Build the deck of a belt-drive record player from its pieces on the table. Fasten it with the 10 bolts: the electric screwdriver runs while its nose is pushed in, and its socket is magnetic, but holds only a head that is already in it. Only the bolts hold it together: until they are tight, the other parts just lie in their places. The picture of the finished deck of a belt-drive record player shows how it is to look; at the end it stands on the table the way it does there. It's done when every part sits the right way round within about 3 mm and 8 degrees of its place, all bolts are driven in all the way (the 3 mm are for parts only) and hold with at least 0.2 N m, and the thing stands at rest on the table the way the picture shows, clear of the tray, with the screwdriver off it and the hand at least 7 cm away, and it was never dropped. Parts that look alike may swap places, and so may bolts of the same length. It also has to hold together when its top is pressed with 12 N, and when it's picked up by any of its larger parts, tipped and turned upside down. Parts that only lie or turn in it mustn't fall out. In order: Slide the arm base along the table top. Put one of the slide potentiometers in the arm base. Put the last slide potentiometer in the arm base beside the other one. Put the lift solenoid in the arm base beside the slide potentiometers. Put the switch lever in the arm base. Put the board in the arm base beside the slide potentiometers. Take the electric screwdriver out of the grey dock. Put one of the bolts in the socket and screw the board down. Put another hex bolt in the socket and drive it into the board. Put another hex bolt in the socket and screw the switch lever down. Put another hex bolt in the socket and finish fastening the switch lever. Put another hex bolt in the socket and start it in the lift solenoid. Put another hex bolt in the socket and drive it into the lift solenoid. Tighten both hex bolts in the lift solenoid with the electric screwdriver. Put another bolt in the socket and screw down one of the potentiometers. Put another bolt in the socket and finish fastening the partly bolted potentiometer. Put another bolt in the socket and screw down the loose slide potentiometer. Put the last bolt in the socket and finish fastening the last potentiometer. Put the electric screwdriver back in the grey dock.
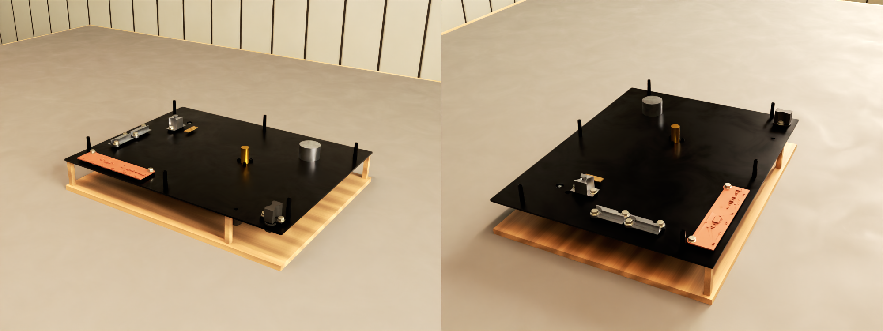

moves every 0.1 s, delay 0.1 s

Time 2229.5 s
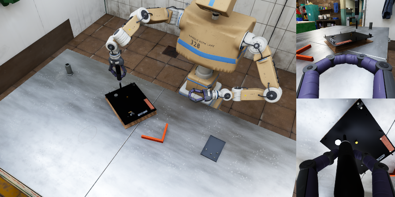C548 R454764544506600498595494469022t500481645i500520646e491690584 L560789517400503505505500600000t500506630i500496630e677765492

B501505433
B501505440
B500504451
B500502462
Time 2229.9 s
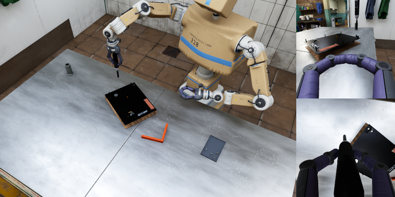C548 R450764570506600497588494453022t500481645i500520646e493690602 L549789524403503523523500597000t500506630i500496630e660765480

B500501476
hold
hold
hold
